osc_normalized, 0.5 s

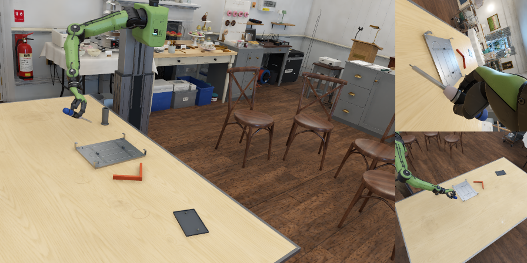R 361 -630 901, 23 -48 -84, 94 33 7, 26, tips 16 28 124, 23 69 125, 6 69 125, -10 43 56. Base. Camera 2032 -1304 1657, -67 63 -40, 63 76 15

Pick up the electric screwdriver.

[0.211, 0.107, 0.125, -0.245, -0.159, 0.471, 0.77, 0.000, 0.000, 0.000, 0.000, 0.000, 0.000, 0.000, 0.000, 0.000, 0.000, 0.000, 0.000, 0.000, 0.000, 0.000]
